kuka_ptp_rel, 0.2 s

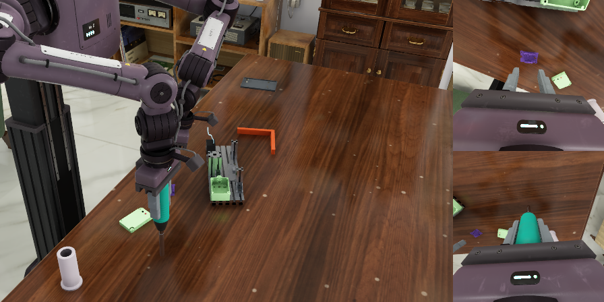R joints 107 58 -122 106 -71 4 -43, 458 -304 209, 0 0 -100, -2 -100 0, 36. L joints 73 19 -102 101 -73 -9 16, 336 3 106, -16 -8 -98, 44 -90 0, 39. Torso joints 804. Base. Camera 844 -1010 873, -27 79 -54, 94 35 4

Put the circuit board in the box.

R: PTP_REL {A1 0.04, A2 0.01, A3 0.03, A4 0.15, A5 -0.05, A6 -0.05, A7 0.14}
R: GRIP(26.2)
L: PTP_REL {A1 0.00, A2 0.12, A3 0.00, A4 0.16, A5 0.02, A6 -0.06, A7 0.02}
SET_base({forward 2.3, left -10.9, turn_left 0.01})
